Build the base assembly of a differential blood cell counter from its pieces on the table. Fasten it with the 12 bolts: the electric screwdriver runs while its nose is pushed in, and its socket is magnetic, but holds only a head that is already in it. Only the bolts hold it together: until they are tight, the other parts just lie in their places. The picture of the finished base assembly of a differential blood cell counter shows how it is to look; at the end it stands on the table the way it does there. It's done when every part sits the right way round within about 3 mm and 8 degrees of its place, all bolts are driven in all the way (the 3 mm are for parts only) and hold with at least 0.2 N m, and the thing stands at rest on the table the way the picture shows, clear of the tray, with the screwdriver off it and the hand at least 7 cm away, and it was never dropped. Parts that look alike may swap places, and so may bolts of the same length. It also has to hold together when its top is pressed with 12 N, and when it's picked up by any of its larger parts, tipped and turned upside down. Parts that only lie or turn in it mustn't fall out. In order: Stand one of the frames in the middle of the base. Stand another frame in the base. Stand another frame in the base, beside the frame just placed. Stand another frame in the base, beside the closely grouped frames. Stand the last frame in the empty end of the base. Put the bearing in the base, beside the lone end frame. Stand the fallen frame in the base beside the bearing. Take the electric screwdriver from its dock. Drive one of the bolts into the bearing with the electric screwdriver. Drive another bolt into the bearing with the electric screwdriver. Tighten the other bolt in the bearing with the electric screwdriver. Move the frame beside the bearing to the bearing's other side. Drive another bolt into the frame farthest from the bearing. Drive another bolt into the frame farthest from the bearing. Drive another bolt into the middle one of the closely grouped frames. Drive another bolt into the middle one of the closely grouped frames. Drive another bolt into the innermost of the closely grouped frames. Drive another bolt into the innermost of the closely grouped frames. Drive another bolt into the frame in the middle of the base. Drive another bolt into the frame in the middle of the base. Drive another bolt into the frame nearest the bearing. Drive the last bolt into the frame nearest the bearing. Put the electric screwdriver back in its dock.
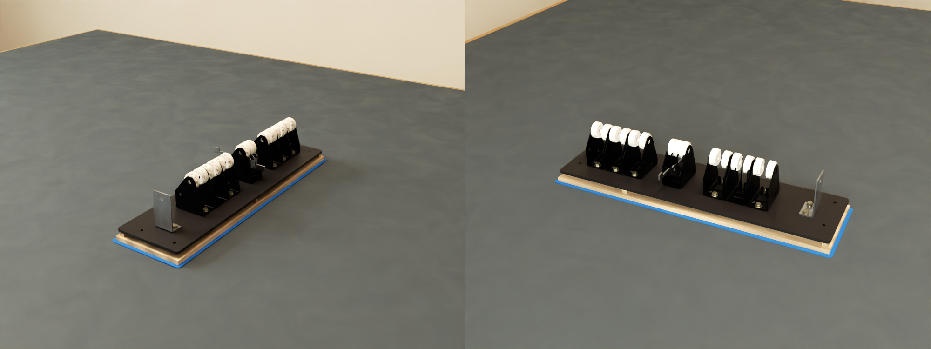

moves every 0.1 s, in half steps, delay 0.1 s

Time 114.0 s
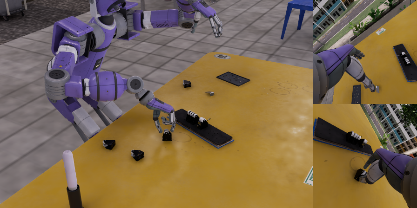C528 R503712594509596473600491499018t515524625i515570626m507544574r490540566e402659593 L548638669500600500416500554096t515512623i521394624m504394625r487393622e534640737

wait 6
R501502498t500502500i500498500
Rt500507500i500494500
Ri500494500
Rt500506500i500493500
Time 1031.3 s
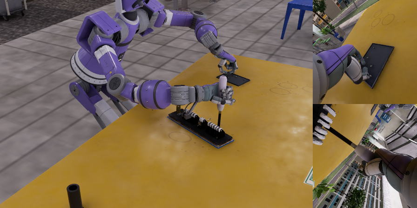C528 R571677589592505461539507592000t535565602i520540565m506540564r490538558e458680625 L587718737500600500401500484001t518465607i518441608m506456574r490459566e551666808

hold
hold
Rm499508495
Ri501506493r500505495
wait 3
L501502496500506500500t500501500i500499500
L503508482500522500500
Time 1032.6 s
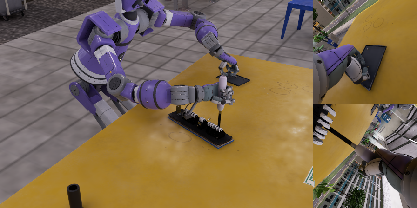C528 R571677589592505461539507592000t535565602i520540565m505540565r490537558e458679625 L588722732500600500400500504004t518467607i518440608m506456574r490459566e551667808

L499512498498502501500
L500506500
hold
Li499499500
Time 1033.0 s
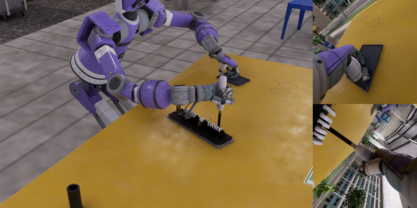C528 R571677589592505461539507592000t535565602i520540565m505539564r490537558e458679625 L588723732500600499400500505003t517467607i519440608m506456574r490459566e550668808

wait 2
Rm500508495
Li499499501
Rr500506496 Li500499501
Lt500497499i500502500m500500499r500500499
Lt501495498i501504499m500500497r500500497
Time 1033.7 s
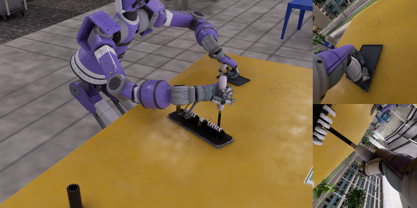C528 R571677589592505461539507592000t535565602i520540565m505540565r490538558e458680625 L588724731500600499400500505003t517466606i518440607m506456574r490459566e550668808

hold
Lm500500497r500500497
Lt500498500i500502500m500500497r500500497
L500500500m500500497r500500497
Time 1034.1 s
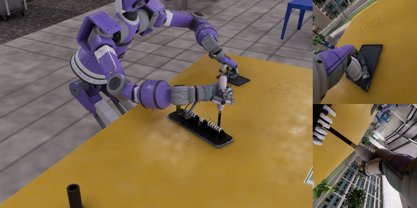C528 R571677589592505461539507592000t535565602i520540565m505540565r490538558e458680625 L588724732500600499400500505000t518461604i519444606m506456570r490459562e550668808

Ri500507494 Lt500498500i500502500m500500497r500500497
Li500502500m500500497r500499497
Lt500498500m500500497
Lm500500497r500499498
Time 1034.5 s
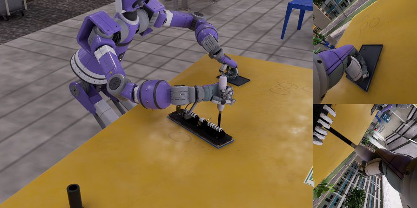C528 R571677589592505461539507592000t535565602i520541565m505540565r490538559e458680625 L588724731500600499400500505000t518460605i519446606m506456566r490459558e550668808

Lt499501501i499498501
Ri501506493 Lt499502501m500500502r500500502
Rm500507494 Lt499504501i499497501m500500505r500501504
Lt500503501i499497502r500501506
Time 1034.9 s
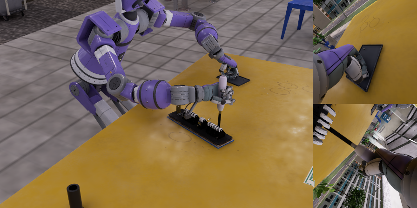C528 R571677589592505461539507592000t535565602i520541565m505540565r490538559e458679625 L588724731500600499400500505000t517462606i519445606m506456567r490459559e550668808

L501502502i499497502m500500503r500501506
Lt500499500i500500501m500500505
Lt500496498i500502499m500500503r500500501
Rr499505495 Lt501495498i501504499m500500498r500500497
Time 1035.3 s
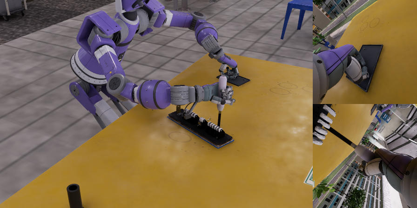C528 R571677589592505461539507592000t535565602i520540565m505540565r490538559e458679625 L588724732500600499400500505000t517462606i519444607m506457572r490460565e550668808

Lt500500501i500500501m500500502r500500501
Lt500498502i500503502
Lt500501501i500500501
Lt500497498i500503499m500500499r500500499
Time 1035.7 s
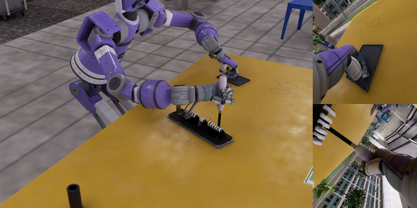C528 R571677589592505461539507592000t535565602i520540565m505540564r490537558e458679625 L588723732500600499400500505000t518460607i519446608m506457574r490460566e550668808

Lt500496497m500500497r500500497
Li500504499
Li501504499m500500497r500500497
Lm500500497r500500497
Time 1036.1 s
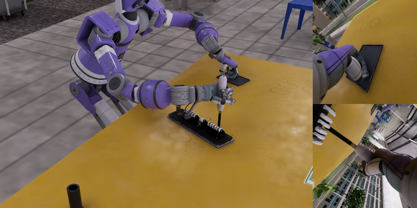C528 R571677589592505461539507592000t535565602i520540565m505540564r490537558e458680625 L588723732500600499400500505000t517460606i519447607m507457571r490460563e550668808

Lm500500497
Lm500500497r500500497
Lm500500497
Lm500500497r500499497
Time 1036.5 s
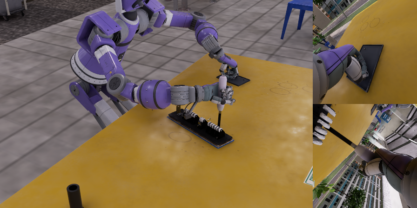C528 R571677589592505461539507592000t535565602i520540565m505540564r490537558e458680625 L588723732500600499400500505000t518460606i520447607m507457567r490460559e550668808

Ri501506493r500505496 Lm500500497
Li500504498m500499498
Lm500499498r500499499
Lm500499499
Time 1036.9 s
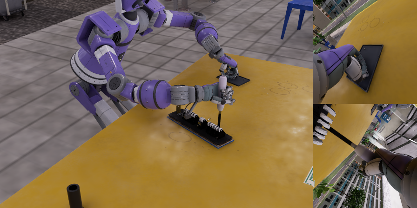C528 R571677589592505461539507592000t535565602i521540565m505540564r490537558e458680625 L588723732500600499400500505000t517460606i519447607m507455563r490458557e550668808

Lm500499499r499499499
Lr499499499
hold
Lt501496499
Rm500508495
hold
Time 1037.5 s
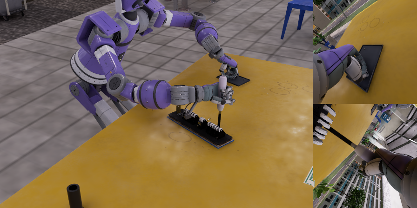C528 R571677589592505461539507592000t535565602i521540565m506540565r490538558e458679625 L588723732500600499400500505000t518459606i519447607m507455563r489457556e550668808

hold
Rr499506496
Ri500506493
hold
hold
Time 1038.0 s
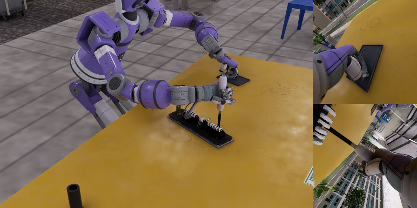C528 R571677589592505461539507592000t535565602i520540565m506540565r490538559e458680625 L588723732500600499400500505000t518459606i519447608m507455563r489457556e550668808

hold
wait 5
Rr500505496
R499502498m500507494
R498504499
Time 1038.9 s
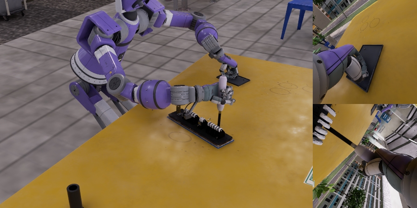C528 R571677589592505461539507592000t535565602i520540565m506540565r490538559e458680625 L588723732500600499400500505000t518459606i519447608m507455563r489457556e550668808

R497508497
R497508497
R498510499 Li501504497
R498508501
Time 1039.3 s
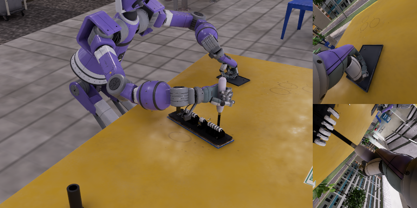C528 R570679588592505461539507592000t535565602i520540565m506540564r490538559e458680625 L588723732500600499400500505000t518459606i519447607m507455563r489457556e550668808

R498506501
R500504500
R500504500r499505495
R500504500
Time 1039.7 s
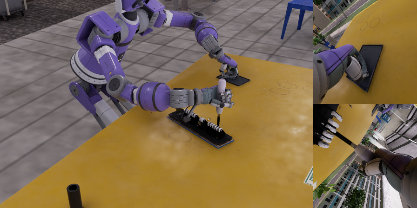C528 R570680588592505461539507592000t535565602i520540565m506540564r490538559e458681625 L588723732500600499400500505000t518459606i519446607m507455563r489457556e550668808

R500504500
R500504500
hold
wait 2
Ri501506493
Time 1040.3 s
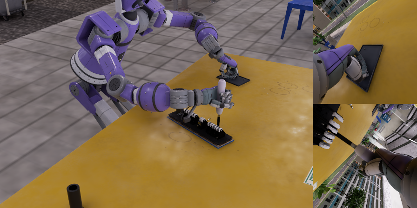C528 R570681588592506461538507592000t535565602i520540565m506539564r490537558e458681625 L588723732500600499400500505000t518459606i519446607m507455563r489457556e550668808

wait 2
Rr500506496
Lt501497499
R501506498
R501510498m499508495
R502510499 Lt500497499
hold
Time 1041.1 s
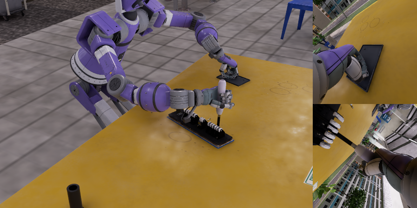C528 R570681588592506461539507592000t535565602i520540565m505540565r490538558e458681625 L588723732500600499400500505000t518459606i519446607m507455563r489457556e550668808

Rm500508495
hold
R500502500
hold
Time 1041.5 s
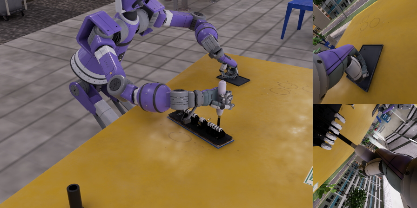C528 R571682588592506461539507592000t535565602i520540565m505540565r490538558e458681626 L588724732500600499400500505000t518459606i519447607m507455563r489457556e550668808

hold
Ri501507494
hold
hold
Rm501507494
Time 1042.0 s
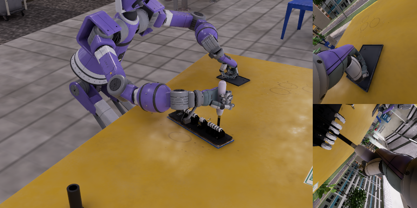C528 R571682588592506461539507592000t535565602i521541565m506540565r490538559e458681626 L588724732500600499400500505000t518459606i519447607m507455563r489457556e550668808

hold
Ri500506493
R498498501
R498494501
Rr499505496
hold
Rm499508494
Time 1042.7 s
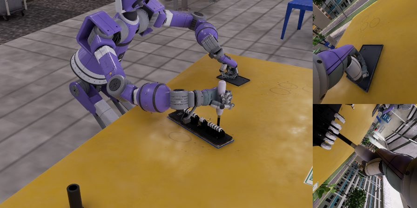C528 R570681588592505461539507592000t535565602i520540565m506540565r490538558e458681626 L588724732500600499400500505000t518459606i519447607m507455563r489457556e550668808

hold
hold
hold
hold
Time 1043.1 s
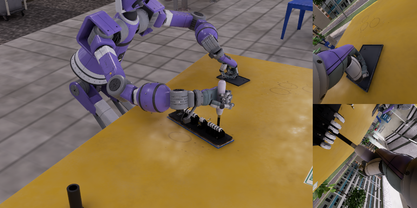C528 R570681588592505461539507592000t535565602i520540565m505540565r490538558e458681626 L588724732500600499400500505000t518459606i519447607m507455563r489457556e550668808

R500500500i501506493
R500502500
R500506500
R502508499
R502512499
R502514499
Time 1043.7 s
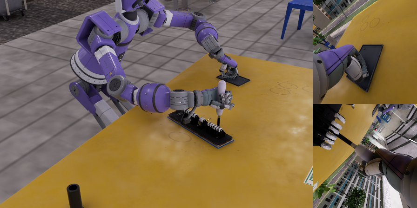C528 R570682588592505461539507592000t535565602i520540565m505540564r490538558e458681626 L588724732500600499400500505000t518459606i519447607m507455563r489457556e550668808

R502516499m501508495
R500516500r500505495
R500514500
R500516500
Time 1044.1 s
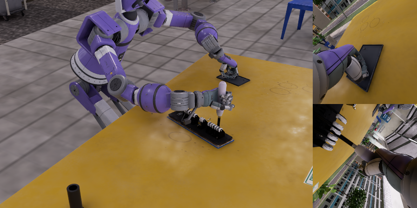C528 R571683588592506461539507592000t535565602i520540565m506540565r490538558e459681626 L588724732500600499400500505000t518459606i519447607m507455563r489457556e550668808

hold
hold
hold
hold
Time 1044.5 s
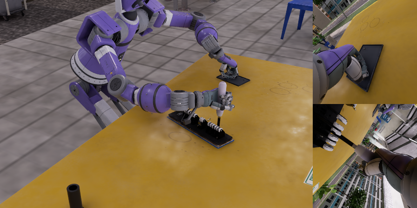C528 R571683588592507461538507592000t535565602i520540565m506540565r490538558e459681626 L588724732500600499400500505000t518459606i519447607m507455563r489457556e550668808

Rm500507494
hold
hold
Rm499508494
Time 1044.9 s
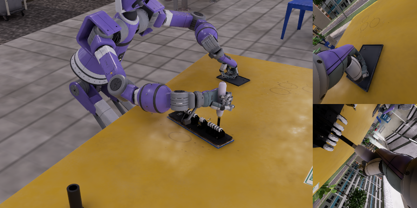C528 R571683588592507461538507592000t535565602i520540565m506539564r490537558e459681626 L588724732500600499400500505000t518459606i519447607m507455563r489457556e550668808

Rr500506496
hold
Rm500508495
hold
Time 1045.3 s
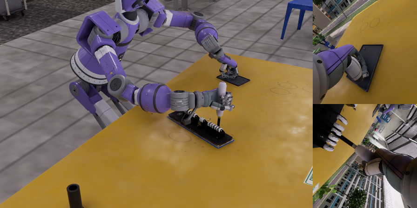C528 R571683588592507461538507592000t535565602i520540565m505540564r490538558e459681626 L588724732500600499400500505000t518459606i519447607m507455563r489457556e550668808

hold
hold
hold
hold
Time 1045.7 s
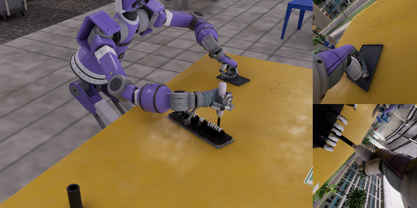C528 R571683588592506461538507592000t535565602i520540565m505540565r490538558e459681626 L588724732500600499400500505000t518459606i519447607m507455563r489457556e550668808

hold
hold
hold
hold
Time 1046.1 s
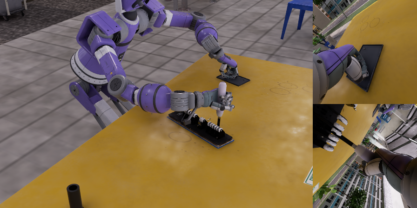C528 R571683588592506461538507592000t535565602i520540565m505540565r490538558e459681626 L588724732500600499400500505000t518459606i519447607m507455563r489457556e550668808

Rm501507494
hold
hold
hold
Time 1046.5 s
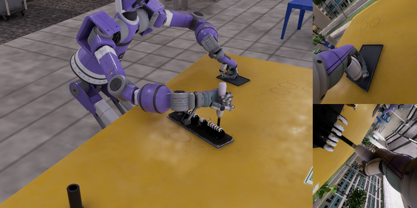C528 R571683588592506461538507592000t535565602i520540565m506540564r490538558e459681626 L588724732500600499400500505000t518459606i519447607m507455563r489457556e550668808

hold
Lt499497499
hold
Rr499505495
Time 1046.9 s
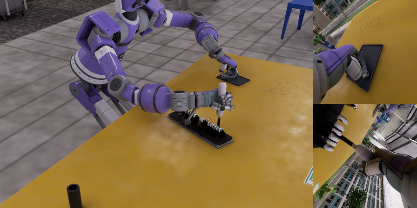C528 R571683588592506461538507592000t535565602i520540565m506540564r490538558e459681626 L588724732500600499400500505000t518459606i519446607m507455563r489457556e550668808

Rm500508495
Ri500506493r499505495
hold
hold
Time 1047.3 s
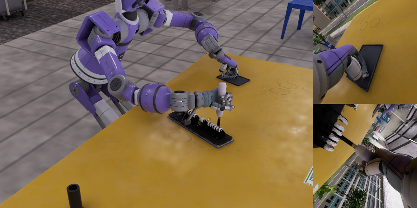C528 R571683588592506461538507592000t535565602i520540565m505540565r490538558e459681626 L588724732500600499400500505000t518459606i519447607m507455563r489457556e550668808

Rm499507494
hold
hold
hold
Ri501507493
hold
Ri501506493
hold
Rm501508495 Lt500497498
hold
Rr500505495
hold
L500502500
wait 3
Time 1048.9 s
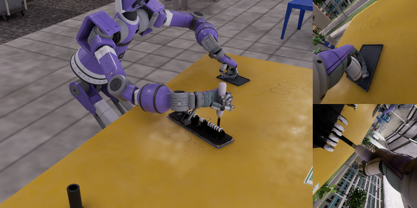C528 R571683588592506461538507592000t535565602i520540565m506540565r490537558e459681626 L588724732500600499400500505000t518460606i519447607m507455563r489457556e550668808

R499504498 L500496500502502499500
R500490500 L497482497502504499500
R501470502r500506496 L493474490505514503500
R501440504 L481480478511534511500
